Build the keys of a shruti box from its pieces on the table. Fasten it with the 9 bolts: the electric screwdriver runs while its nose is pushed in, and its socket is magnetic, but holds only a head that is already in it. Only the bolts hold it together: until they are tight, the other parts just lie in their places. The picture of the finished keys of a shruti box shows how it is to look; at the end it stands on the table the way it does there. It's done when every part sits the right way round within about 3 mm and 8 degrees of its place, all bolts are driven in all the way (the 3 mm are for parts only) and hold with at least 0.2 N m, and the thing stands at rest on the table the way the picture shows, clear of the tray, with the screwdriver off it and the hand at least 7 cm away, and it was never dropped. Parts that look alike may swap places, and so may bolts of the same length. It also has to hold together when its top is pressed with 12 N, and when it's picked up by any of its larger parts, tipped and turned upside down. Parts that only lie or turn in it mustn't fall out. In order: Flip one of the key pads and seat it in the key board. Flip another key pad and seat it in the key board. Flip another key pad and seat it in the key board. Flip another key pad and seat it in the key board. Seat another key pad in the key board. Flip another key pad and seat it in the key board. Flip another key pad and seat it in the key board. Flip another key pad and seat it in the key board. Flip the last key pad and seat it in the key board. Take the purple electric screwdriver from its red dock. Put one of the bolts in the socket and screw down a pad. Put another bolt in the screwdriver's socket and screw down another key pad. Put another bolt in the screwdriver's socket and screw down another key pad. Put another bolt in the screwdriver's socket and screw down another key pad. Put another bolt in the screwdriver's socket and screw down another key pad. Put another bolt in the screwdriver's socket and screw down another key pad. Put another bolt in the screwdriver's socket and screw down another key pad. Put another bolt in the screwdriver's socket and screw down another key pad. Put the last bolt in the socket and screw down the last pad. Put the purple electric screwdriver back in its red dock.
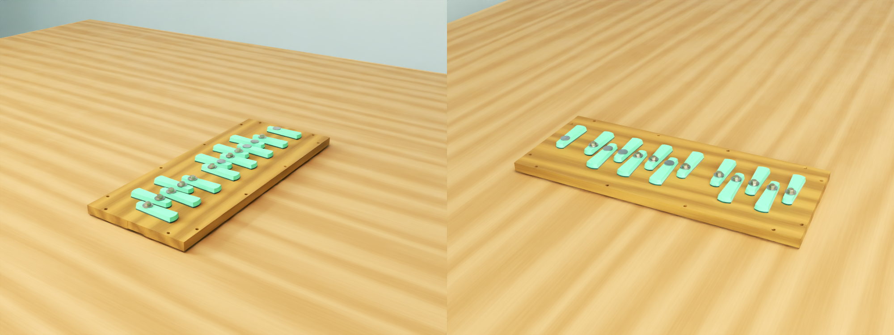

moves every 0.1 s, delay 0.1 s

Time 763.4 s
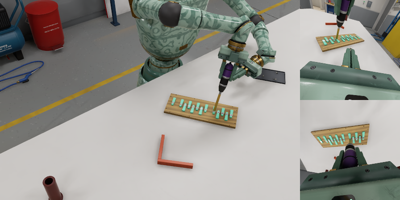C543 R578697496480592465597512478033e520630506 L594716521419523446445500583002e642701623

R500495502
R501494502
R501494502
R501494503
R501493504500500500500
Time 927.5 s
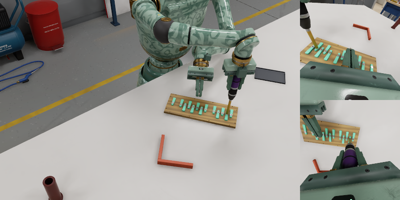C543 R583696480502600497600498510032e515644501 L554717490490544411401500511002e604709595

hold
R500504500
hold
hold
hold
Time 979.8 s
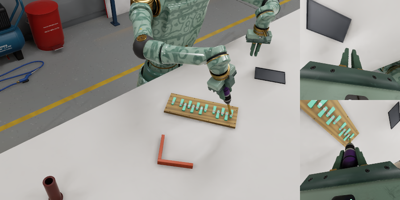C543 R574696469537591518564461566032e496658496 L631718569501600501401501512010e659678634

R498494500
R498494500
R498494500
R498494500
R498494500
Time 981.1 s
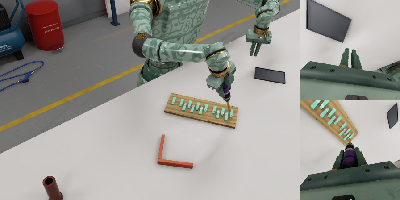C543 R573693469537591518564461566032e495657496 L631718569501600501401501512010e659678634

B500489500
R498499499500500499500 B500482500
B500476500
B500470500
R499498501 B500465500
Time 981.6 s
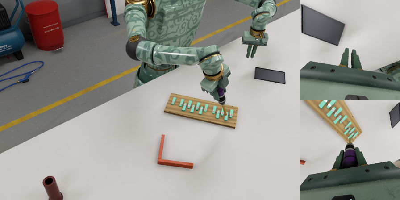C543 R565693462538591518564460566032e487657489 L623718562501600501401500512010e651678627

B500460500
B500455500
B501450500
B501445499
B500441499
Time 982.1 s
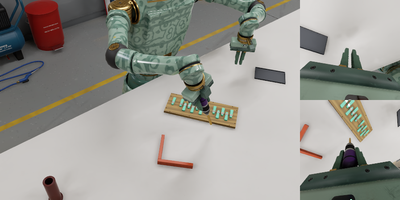C543 R546693447537591518564460566032e467657474 L604718547501600501401500512010e632678612

B500438500
B500436500
B500433500
B500431499
B501430499
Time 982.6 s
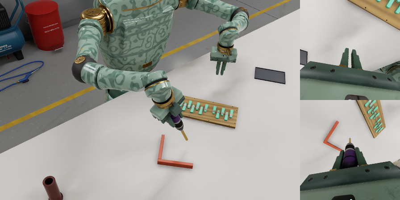C543 R518693426538591518564460566032e440657453 L576718525501600501401501512010e604678590

B501430500
B500429500
B500429500
B500430500
B500432499
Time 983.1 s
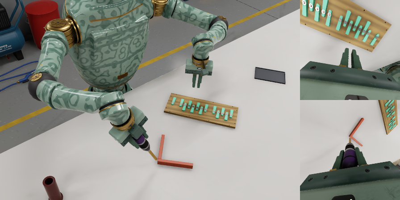C543 R488693402538591518564460566032e410657429 L547718502501600501401501512010e575678567

B500434499
B501436500
B501439500
B500443500
B500447500
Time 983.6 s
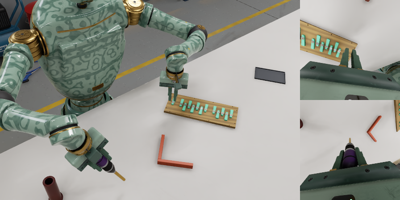C543 R464693383538591518564460566032e389657413 L523718483501600501401501512010e554678550

B500451500
B500456499
B500461499
B500466500
B500472500
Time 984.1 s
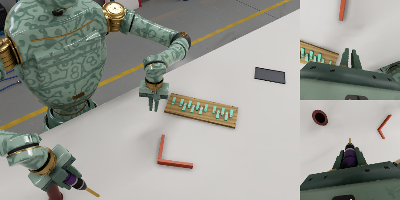C543 R444693368538591518564460566032e366657395 L503718467501600501401501513010e531678532

B500478500
B500484500
B500490500
hold
hold
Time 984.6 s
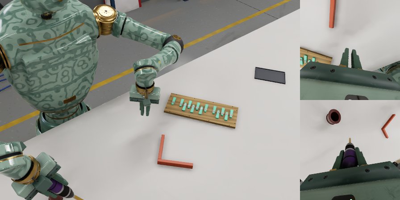C543 R438693363538591518564460566032e360657391 L497718462501600501401501513010e525678528

hold
hold
hold
hold
hold
hold
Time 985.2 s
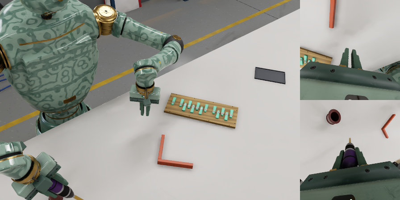C543 R438693363538591518564460566032e360657391 L497718463501600501401501513010e525678528

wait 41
R499497501
R498492502
R497485504499501501500
R496475506499501503500
R495466508498501504500
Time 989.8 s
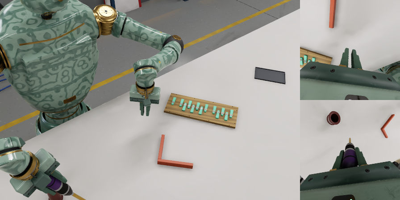C543 R437689364537591517565462566032e359656391 L497718463501600501401501513010e525678528

R494459509498501505500
R492456510498501506500
R491456512497502507500
R490459514496502508500
R489464515496502508500
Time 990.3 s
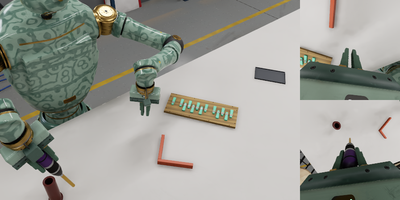C543 R433666370525596511571474565032e361639393 L497718463501600501401501513010e525678528

R488473516496503508500
R488486516496503509500
R488497515496503509500
R488508515496502509500
R489515514497502508500
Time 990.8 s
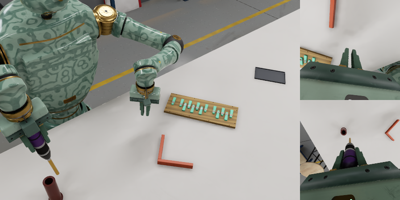C543 R427661378510599502577491563032e358630395 L497718463501600501401501513010e525678528

R491517512497502506500
R494516509498501504500
R497512506499501502500
R499506503
R499502501
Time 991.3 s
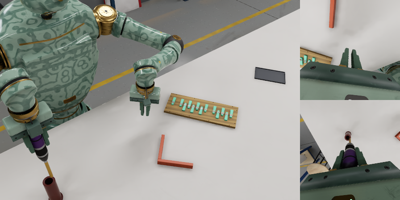C543 R424669381504600499579498561032e356632394 L497718463501600501401501513010e525678528

hold
hold
R500498501
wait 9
R500498501500500501500
hold
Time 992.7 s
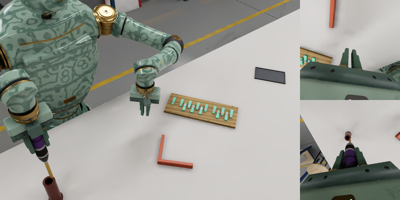C543 R424669381503600499579498561032e356632394 L497718463501600501401501513010e525678528

hold
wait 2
R498499500
R497502499
R495506499499500499500
R494512498
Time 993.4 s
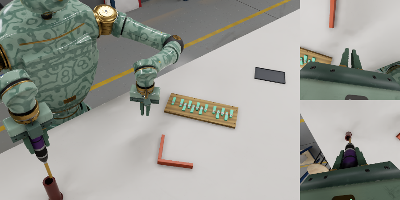C543 R424669381503600499579499561032e356632394 L497718463501600501401501513010e525678528

R493518498
R495525499
R497529500
R498531500
R498528500
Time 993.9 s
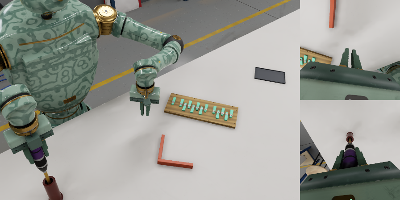C543 R421683380504600498579499561032e351642392 L497718463501600501401501513010e525678528

R499524501
R500519501
R501516502
R500513502e500512499
R499510501
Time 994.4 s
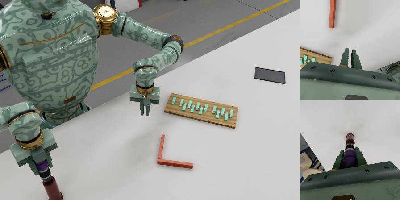C543 R421695380504600498579498561032e351649391 L497718463501600501401501513010e525678528

R499507501
R500506500
R500505500
R500503500
R500502500
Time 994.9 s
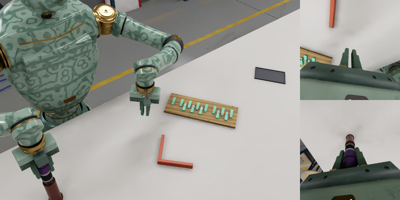C543 R421699380504600498579498561032e351651391 L497718463501600501401501513010e525678528

hold
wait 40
R500503499500500500528
hold
hold
hold
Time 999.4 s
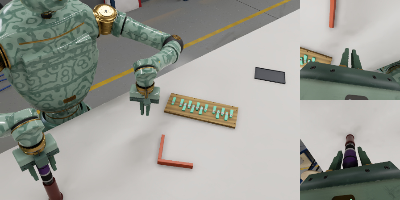C543 R421700380503600498579498561060e351651391 L497718463501600501401501513010e525678528

R499498501
R499496501
R500492501
R500487501
R500481501
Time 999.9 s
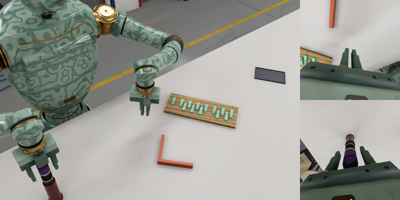C543 R421697380503600498579498561060e351650391 L497718463501600501401501513010e525678528

R500477500
R500474500
R500473501
R499474501
R499475500
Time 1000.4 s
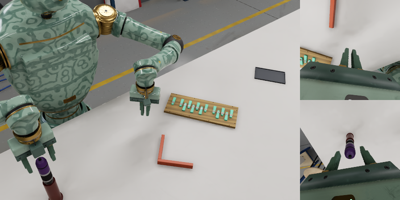C543 R421686380504600498579498561060e352643392 L497718463501600501401501513010e525678528

R500476500
R500477500
R499480501
R499484501
R499488501
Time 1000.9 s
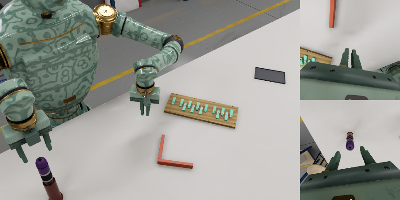C543 R421674380504600498579498561060e353636393 L497718463501600501401501513010e525678528

R500492500
R500496501
hold
hold
hold
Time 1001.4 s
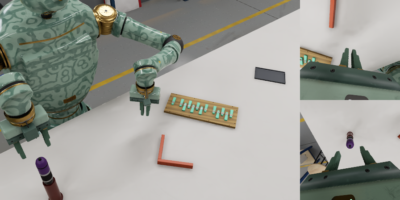C543 R421670380503600498579498561060e353633394 L497718463501600501401501513010e525678528

hold
hold
hold
hold
hold
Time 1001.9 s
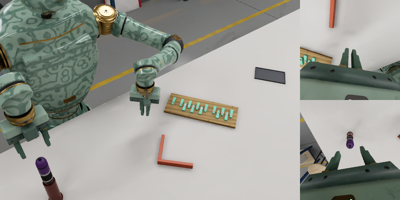C543 R421670380503600498579498561060e353633394 L497718463501600501401501513010e525678528

hold
hold
hold
hold
hold
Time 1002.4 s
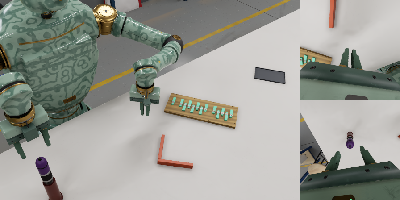C543 R421670380503600498579498561060e353633394 L497718463501600501401501513010e525678528

done
